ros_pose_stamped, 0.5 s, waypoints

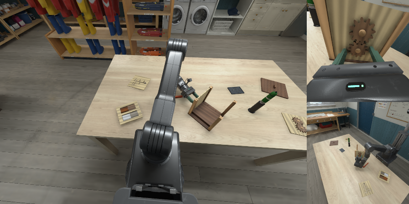R 431 -287 65, -74 -65 -20, -68 69 27, 72. Base. Camera -94 4 743, 59 4 -81, 7 -100 0
pose: {position: {x: 0.4313, y: -0.2873, z: 0.0646}, orientation: {x: 0.371, y: -0.681, z: 0.139, w: 0.616}}
gripper: {position: 0.0716}
base: {forward: 0.0000, left: 0.0000, turn_left: 0.000}

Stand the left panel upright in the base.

pose: {position: {x: 0.4419, y: -0.2779, z: 0.0756}, orientation: {x: 0.372, y: -0.692, z: 0.133, w: 0.604}}
base: {forward: -0.0001, left: -0.0002, turn_left: 0.000}
